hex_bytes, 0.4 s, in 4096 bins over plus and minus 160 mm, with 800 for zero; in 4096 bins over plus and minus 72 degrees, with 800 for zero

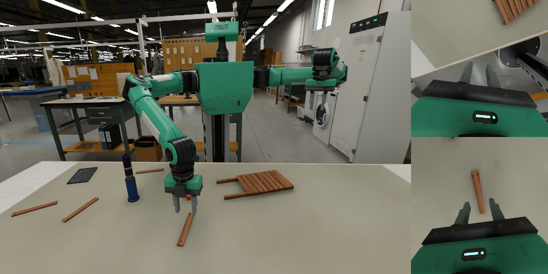R -80 439 538, 0 100 0, 98 0 -19, 46. L 494 192 892, 1 100 0, -82 0 58, 32. Base. Camera 515, -1 33 94, 100 4 0

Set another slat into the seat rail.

8D07EC9D98008008009C8800800800800800800B47800800800
